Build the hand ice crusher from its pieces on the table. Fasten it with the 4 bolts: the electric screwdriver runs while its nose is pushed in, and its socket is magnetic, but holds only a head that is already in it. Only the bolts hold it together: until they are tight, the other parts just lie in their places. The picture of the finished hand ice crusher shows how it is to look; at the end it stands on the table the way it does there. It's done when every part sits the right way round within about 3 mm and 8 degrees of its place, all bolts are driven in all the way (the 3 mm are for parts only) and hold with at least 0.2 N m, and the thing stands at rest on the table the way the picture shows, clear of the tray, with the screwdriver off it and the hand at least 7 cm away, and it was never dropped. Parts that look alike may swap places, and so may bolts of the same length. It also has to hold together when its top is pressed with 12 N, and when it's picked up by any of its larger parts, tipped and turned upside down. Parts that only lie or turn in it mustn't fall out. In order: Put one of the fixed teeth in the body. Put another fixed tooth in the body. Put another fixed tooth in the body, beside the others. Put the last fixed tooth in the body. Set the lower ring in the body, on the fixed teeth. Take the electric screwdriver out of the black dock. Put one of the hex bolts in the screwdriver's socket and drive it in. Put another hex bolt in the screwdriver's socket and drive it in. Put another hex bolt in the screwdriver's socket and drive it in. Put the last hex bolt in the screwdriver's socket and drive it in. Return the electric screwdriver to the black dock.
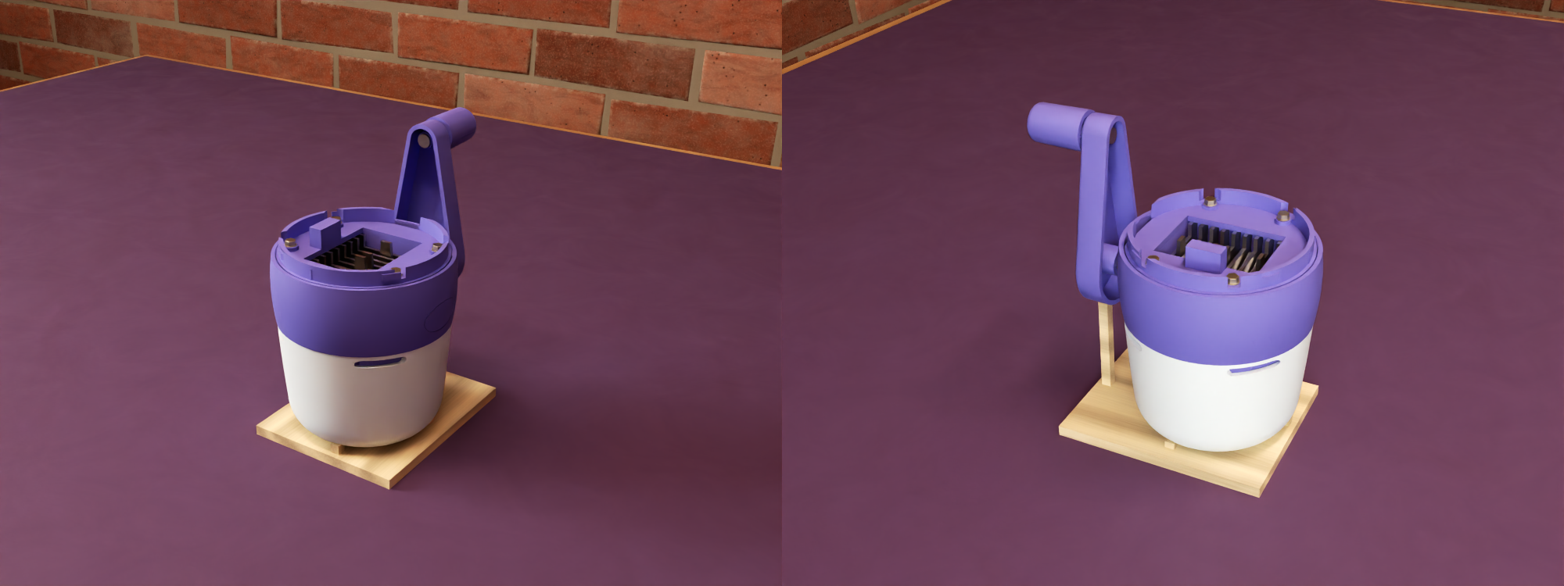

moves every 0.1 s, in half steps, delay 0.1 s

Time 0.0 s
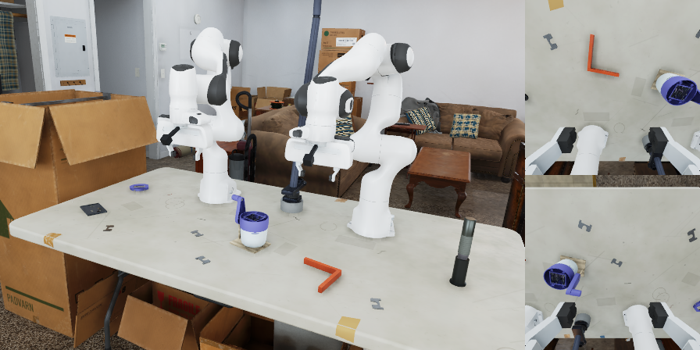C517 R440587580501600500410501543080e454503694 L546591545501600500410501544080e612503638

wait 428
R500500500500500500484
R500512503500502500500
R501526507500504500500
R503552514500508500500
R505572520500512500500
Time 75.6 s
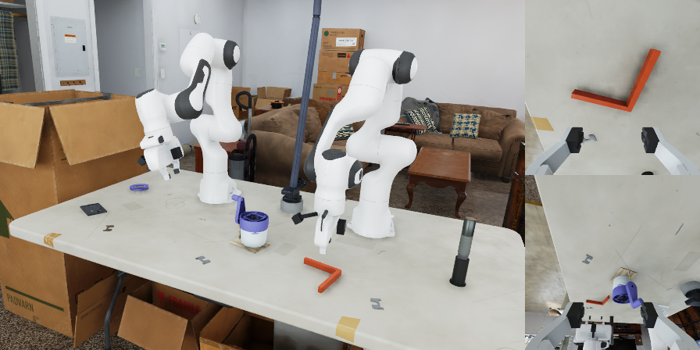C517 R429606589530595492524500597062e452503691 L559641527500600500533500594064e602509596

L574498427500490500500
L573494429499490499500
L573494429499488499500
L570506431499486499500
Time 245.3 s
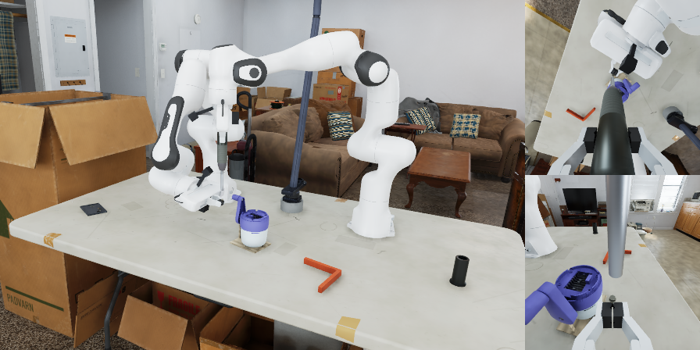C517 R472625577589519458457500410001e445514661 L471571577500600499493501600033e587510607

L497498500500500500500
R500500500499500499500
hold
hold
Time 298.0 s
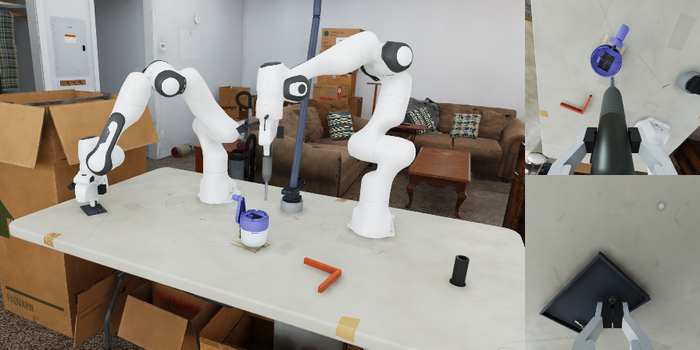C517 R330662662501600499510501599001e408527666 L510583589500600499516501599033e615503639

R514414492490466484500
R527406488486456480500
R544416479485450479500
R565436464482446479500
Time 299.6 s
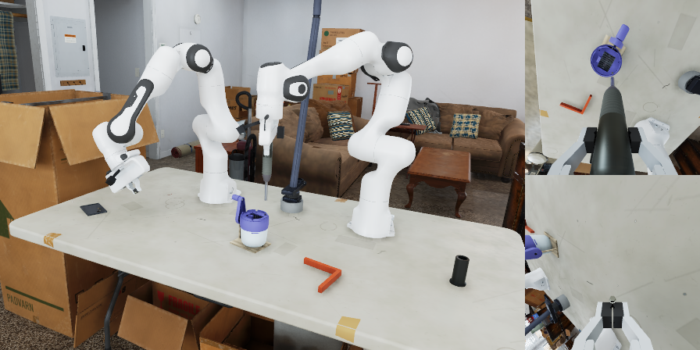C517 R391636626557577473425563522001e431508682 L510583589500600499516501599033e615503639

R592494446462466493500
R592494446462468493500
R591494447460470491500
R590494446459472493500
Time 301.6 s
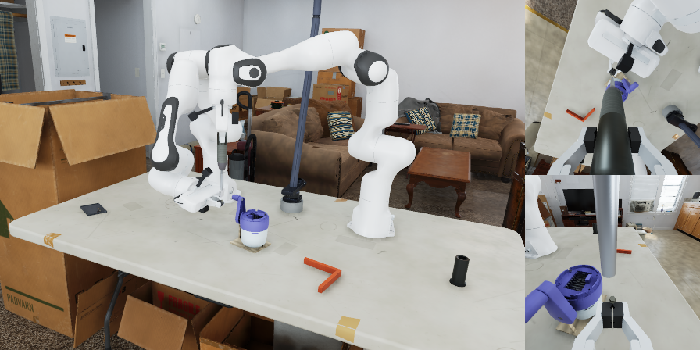C517 R472625577589518458457501410001e438515662 L471571577500600500493500600033e587510608

hold
hold
hold
L500498500
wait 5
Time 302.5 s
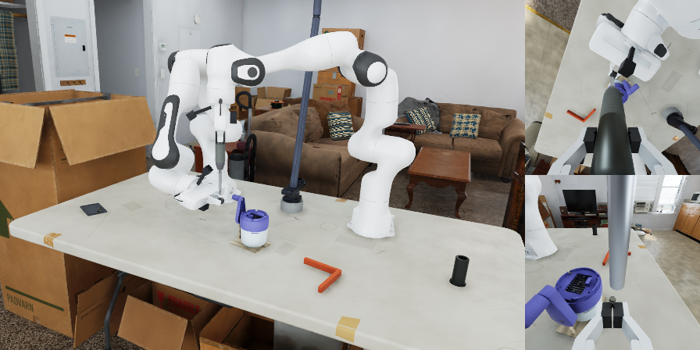C517 R472624577589518458457501410001e438514662 L470571577500600499493501600033e586510608

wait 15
R497494500 L500498500500510500500
R493484501 L500498500500522500500
R490478501 L500498500500530500500
R492476500 L500498500500532500500
R494478500 L500498500500534500500
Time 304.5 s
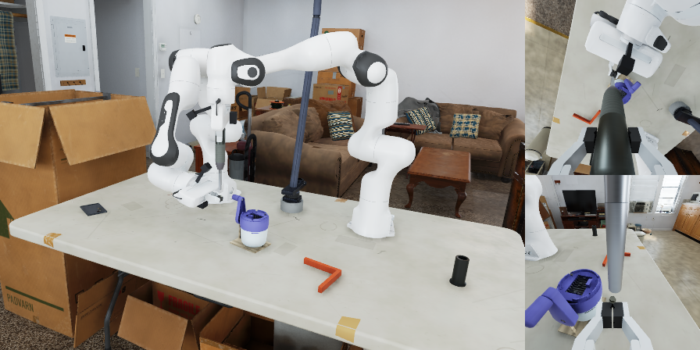C517 R471621577589518458457501410001e439513665 L470571577500600499510501599033e586510608

R496482499 L500498500500532500500
R497488500 L500498500500532500500
L500498500500532500500
L500498500500522500500
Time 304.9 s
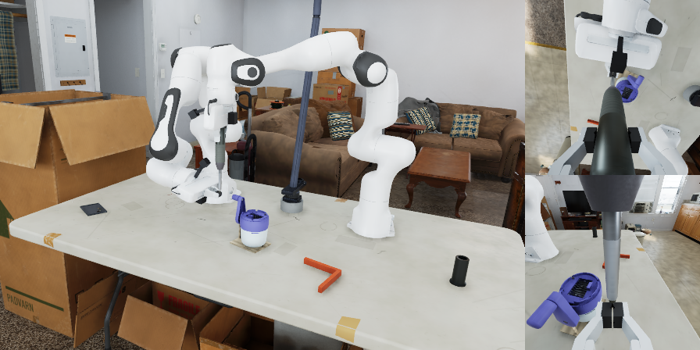C517 R470618577589518458457501410001e440511667 L470571577500600499534501594033e586510607

L500498500500510500500
hold
hold
hold
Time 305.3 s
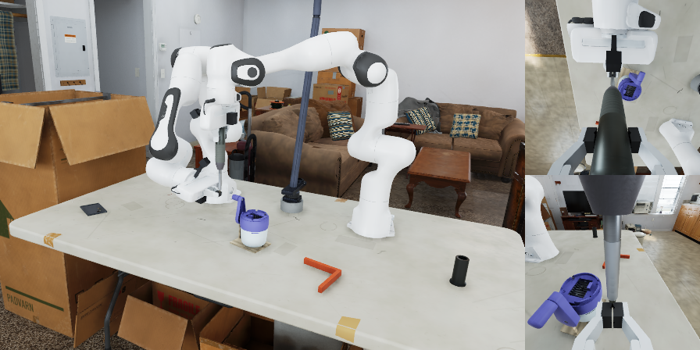C517 R470618577589518458457501410001e440511667 L470571577500600500541500591033e586510607

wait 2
R500496500
R500492500
R500490500
R500492500
hold
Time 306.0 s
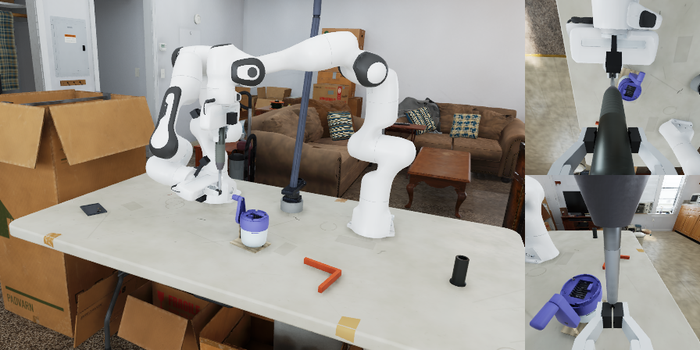C517 R470616577589518458457501410001e441511668 L470571577500600500541500591033e586510607

L500500500500498500500
R500498500 L500500500500492500500
L500500500500484500500
L500500500500480500500
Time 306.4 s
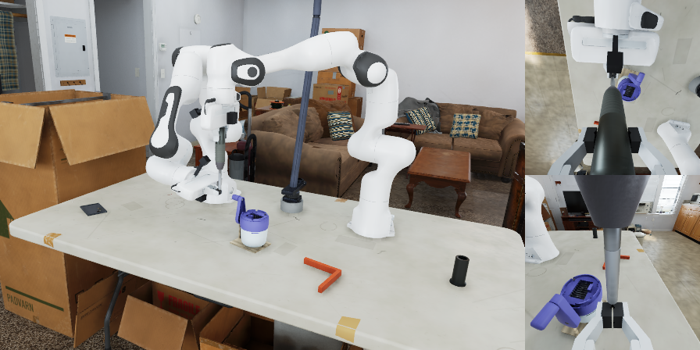C517 R470616577589518458457501410001e441511668 L470571577500600500535500594033e586510607

L500500500500480500500
L500500500500486500500
hold
hold
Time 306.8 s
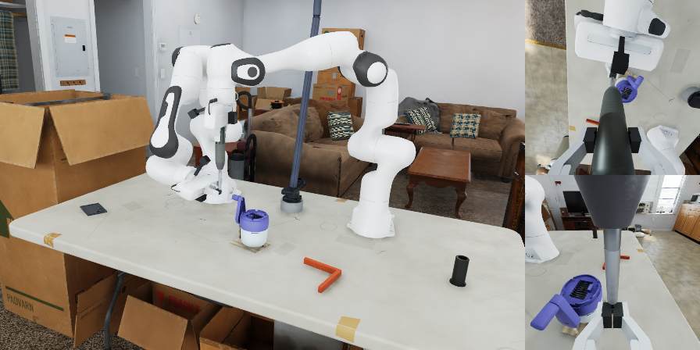C517 R470616577589518458457501410001e441511668 L470571577500600500526500597033e586510607

hold
hold
hold
hold
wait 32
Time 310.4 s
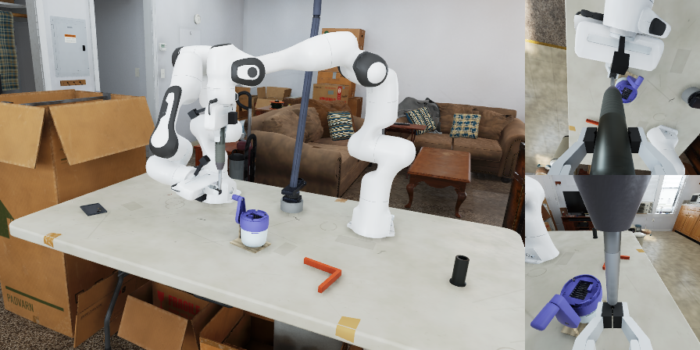C517 R470616577589518458457501410001e441511669 L470571577500600500526500597033e586510607

hold
hold
R500500500500500500515
hold
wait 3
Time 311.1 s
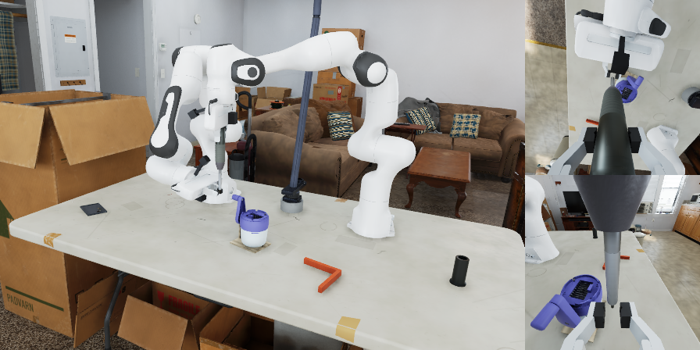C517 R470616577589518458457501410016e441511668 L470571577500600500526500597033e586510607

L510494496
L526490492
L545502495
L559526506
L566548519
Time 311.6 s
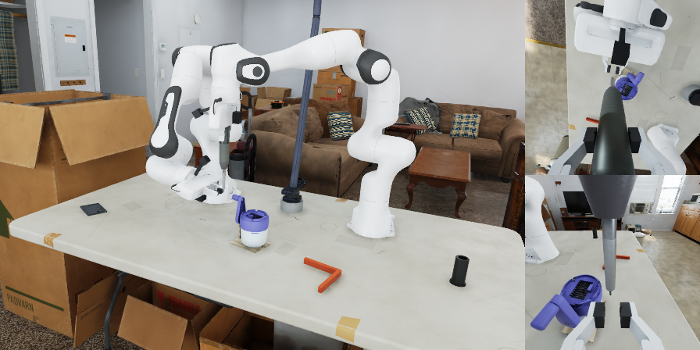C517 R470616577589518458457501410016e441511668 L479573577499600500526500597033e593507613

R501500499500500500490 L565554523
R507500510500498503500 L554554520
R518498524503496506500 L537552514
R531496546506492511500 L520544509
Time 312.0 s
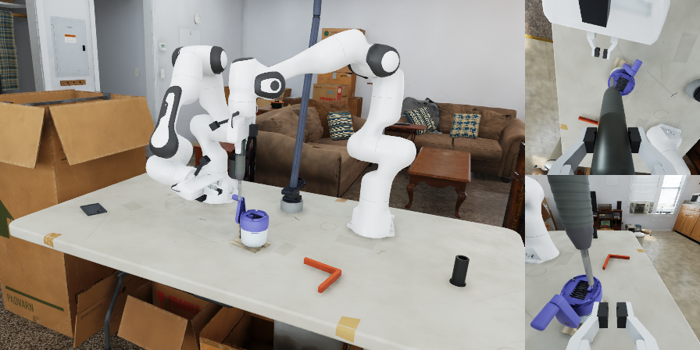C517 R472616579589520459458500409002e442510670 L490585581499600500526501597033e599504621

R542496563507490516500 L507534504
R546498567505488517500 L501520501
R549502561505488517500
R546510541506490511500
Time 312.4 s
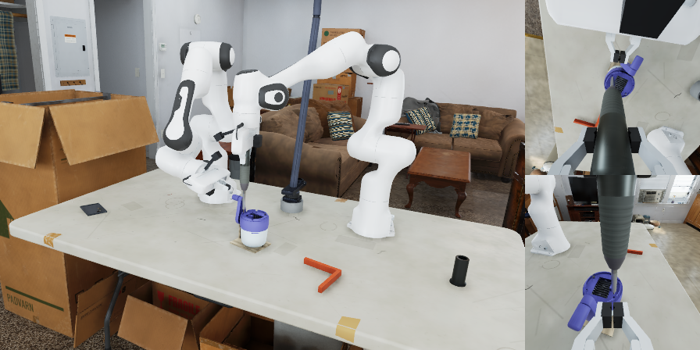C517 R480616591589530466465500406002e451505681 L491590581500600500526500597033e599504621

R545520520503494506500
R537526503
R528524497
R516516496
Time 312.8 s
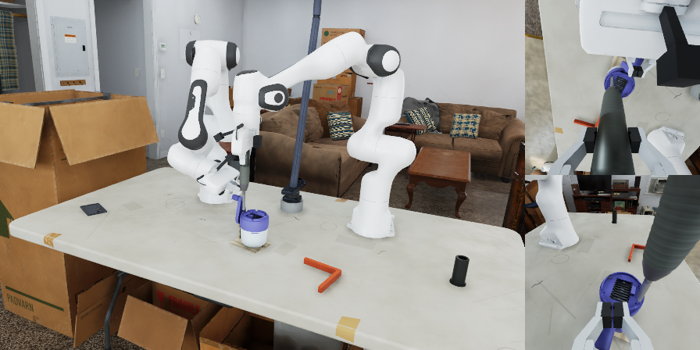C517 R488620594589534470468501405002e452506679 L491590581500600500526500597033e599504621

hold
hold
R500500500501500501500
hold
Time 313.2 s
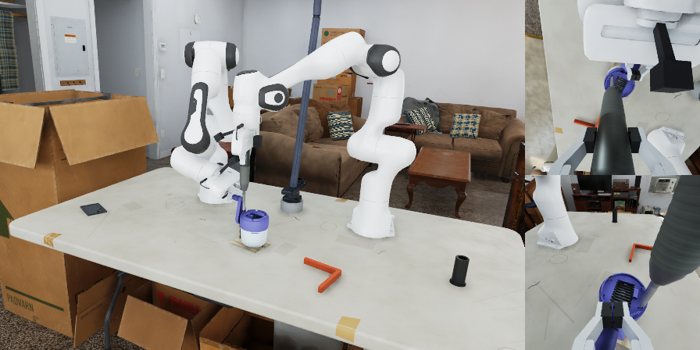C517 R490621594589535470468501405002e452506678 L491590581500600500526500597033e599504621

hold
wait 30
L500500500
L503506500
L504512501499500501500
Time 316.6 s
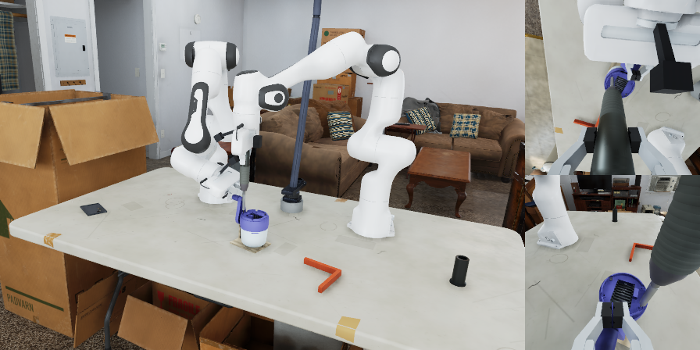C517 R490621594589535470468501405002e452506678 L491591581500600500526500597033e599504621

L503512500
L500508500
L500504500
hold
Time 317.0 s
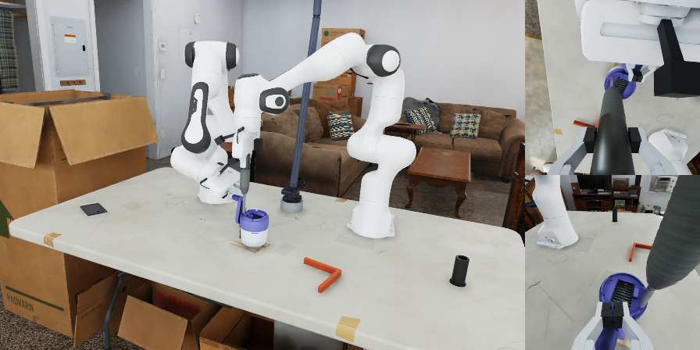C517 R490621594589535470468501405002e452506678 L491593581499600499526501597033e599504621

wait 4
L500500500
L500504500
L500506500
L500504500
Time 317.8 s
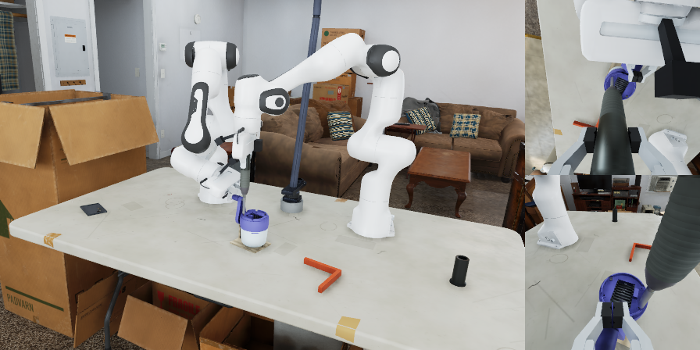C517 R490621594589535470468501405002e452506678 L491594581499600499526501597033e599504620

hold
hold
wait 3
R500504500 L500504500
R500510500 L500514500
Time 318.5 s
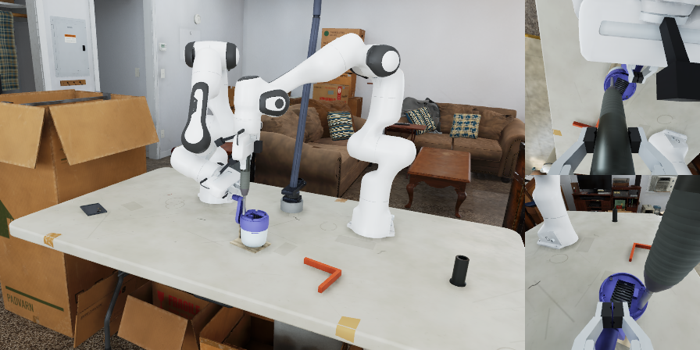C517 R490621594589535470468501405002e451506678 L491594581499600499526501597033e598504620

R500512500 L500520500
R500508500 L500520500
R500504500499500501500 L500518500
R500506500 L500512500
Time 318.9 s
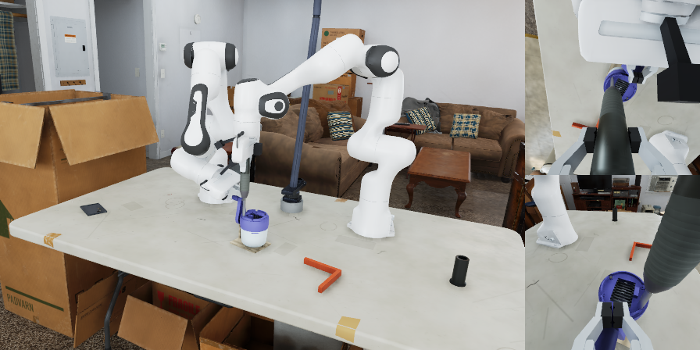C517 R490623594589534470468501405002e451507676 L491596581500600499526501597033e598505619

hold
hold
R500508503
L503512500
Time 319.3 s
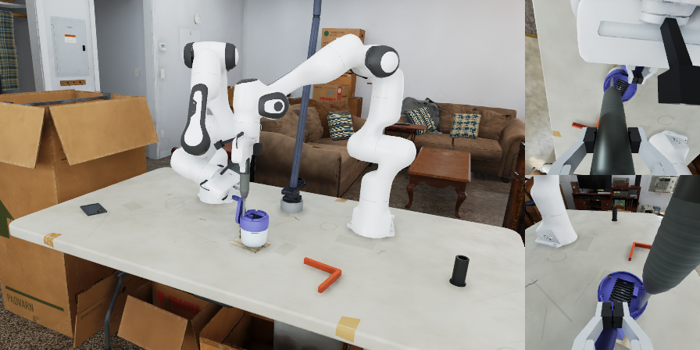C517 R490623594589535470468500405002e451507676 L491597581500600499526501597033e597505619

hold
hold
hold
L500512500
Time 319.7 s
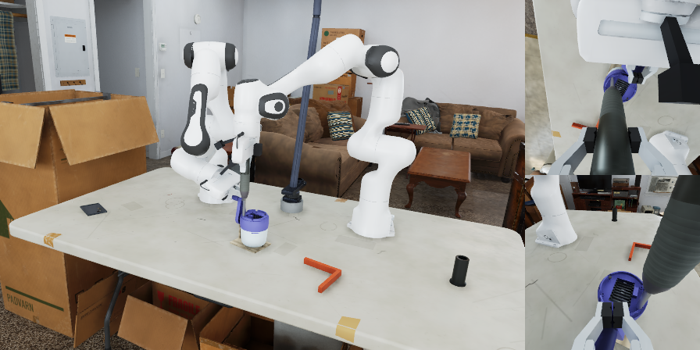C517 R490623594589534470468500405002e451507676 L491597581500600499526501597033e598505619

L500514500
hold
L503512500
hold
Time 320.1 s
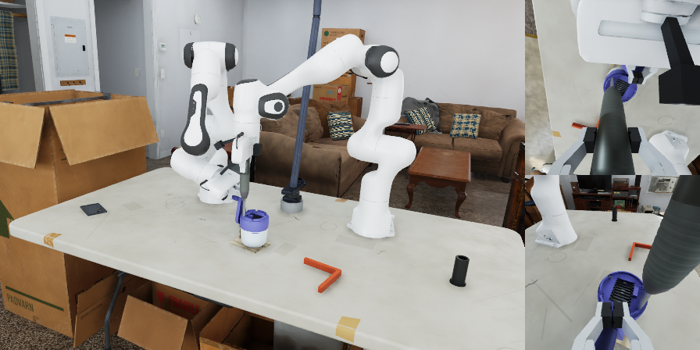C517 R490623594589534470468500405002e451507676 L491597581500600499526501597033e597505619

hold
hold
L500512500
hold
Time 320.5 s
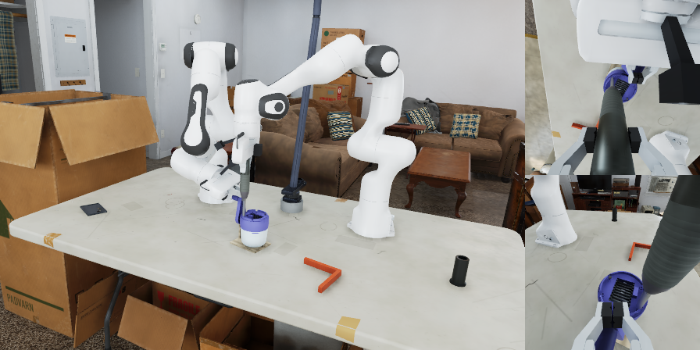C517 R490623594589534470468500405002e451507676 L491597581499600499526501597033e598505619

hold
L503514500
hold
hold
